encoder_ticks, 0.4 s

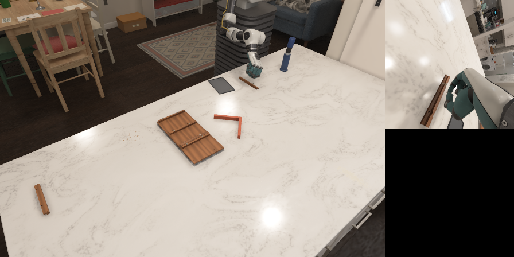R joints 28 32 82 11 -69 -11, 552 -521 40, -5 -42 -91, 100 -2 -5, 0, tips 18 38 106, 19 51 108, 7 43 71, -10 40 64, -21 39 58. Torso joints 276. Base. Camera 1414 -1541 832, -60 43 -67, 59 81 -1
2363,2407,2984,2177,1263,1919,0,18,38,106,19,51,108,7,43,71,-10,40,64,-21,39,58,276,0,0,2048

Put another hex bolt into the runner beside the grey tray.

2267,2491,3072,2401,1298,2032,0,18,38,106,19,50,106,6,43,72,-10,40,64,-21,39,58,276,0,0,2048
